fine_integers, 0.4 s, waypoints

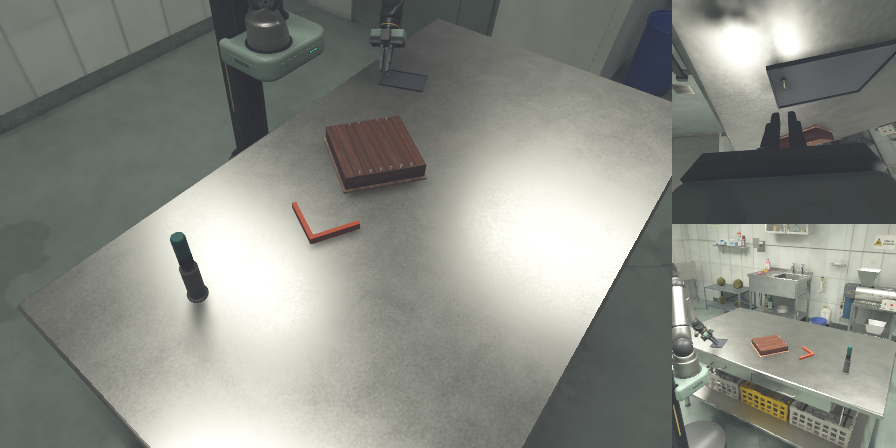R 430 145 43, 34 -59 -73, 92 37 13, 11. Base. Camera 1252 -1091 933, -42 51 -75, 77 64 0
43031,14541,4332,14062,19794,-3964,1099,0,0,0

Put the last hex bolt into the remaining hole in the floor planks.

40288,22837,3582,11522,18940,-6266,1099,0,1,0
